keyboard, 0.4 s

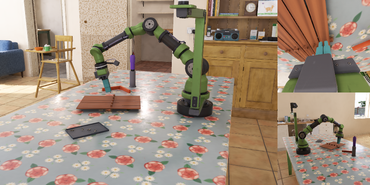R -165 367 1386, 25 97 0, -1 1 100, 6. Camera 426, 0 27 96, 100 0 0

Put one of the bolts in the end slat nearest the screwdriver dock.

> f7 w1 x1
